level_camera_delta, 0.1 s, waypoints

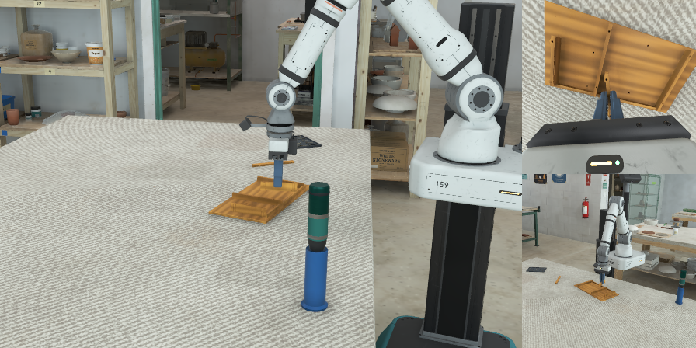R 50 514 1592, -1 100 0, 8 0 100, 4. Base. Camera 1335, 0 30 95, 100 -1 0

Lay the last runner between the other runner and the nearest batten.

R490500492501424499496 B500500500
